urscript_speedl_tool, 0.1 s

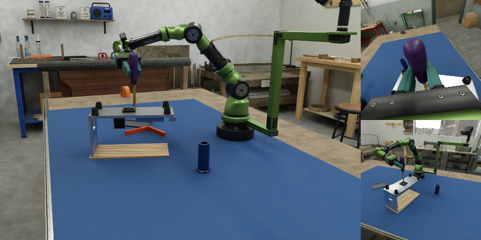R -173 164 1232, 35 37 -86, -93 -1 -38, 29. Camera 473, 0 27 96, 100 -1 0

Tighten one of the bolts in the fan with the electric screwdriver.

speedl(in_tool([-0.008, -0.002, 0.000, 0.00, 0.00, 0.00]), a=5)
rq_move(255)
